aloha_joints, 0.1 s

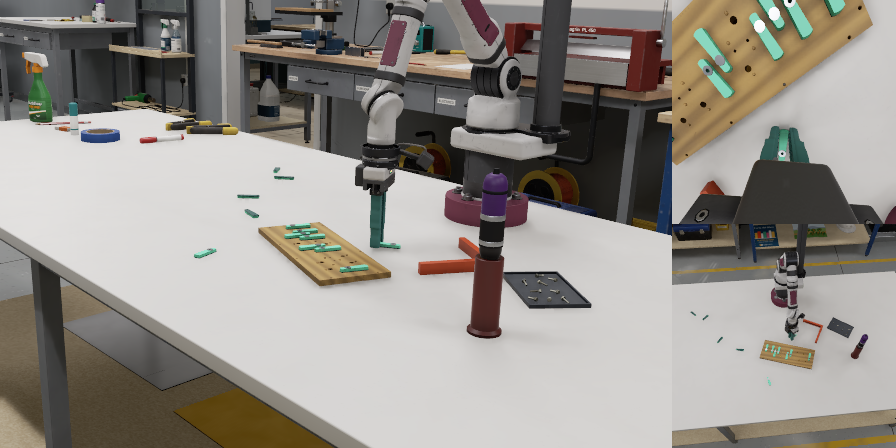R joints -2 37 123 -6 23 56, 330 14 776, 0 0 -100, -86 -51 0, 13. Camera 1346 1030 1213, -64 -71 -27, -75 66 2
[-0.042, 0.646, 2.142, -0.102, 0.406, 0.973, 0.16]

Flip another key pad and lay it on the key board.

[-0.045, 0.598, 2.142, -0.116, 0.462, 0.952, 0.11]
